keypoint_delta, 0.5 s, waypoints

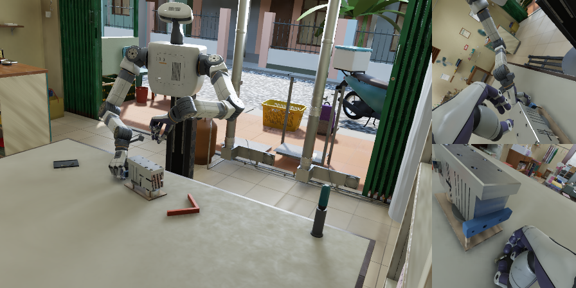R -358 783 1594, 27 96 -7, -25 0 -97, 6, tips 18 32 105, 18 62 107, 6 44 71, -9 40 64, -21 39 57. L -207 544 1528, -35 94 -6, 62 18 -77, 16, tips 15 -31 124, 24 -62 126, 6 -63 125, -10 -40 66, -21 -39 59. Base. Camera 778, 3 34 94, 100 -9 0

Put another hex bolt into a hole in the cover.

R500502501498499492501499504t500505500i500496499m500500494r500500495l500501496 L500500499503501497497499504t500500500i500500500m500500500r500500500l500500499 B500501500
